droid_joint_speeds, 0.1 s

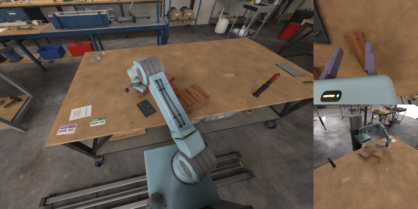R joints -21 55 -3 76 -13 58 47, 650 202 38, 0 0 -100, 72 70 0, 49. Torso joints 456. Base. Camera 13 170 676, 60 -12 -79, -20 -98 0

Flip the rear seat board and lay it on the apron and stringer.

[0.01, 0.09, 0.01, 0.04, 0.05, -0.15, 0.04, 0.32, 0.000, 0.000, 0.000, 0.00]
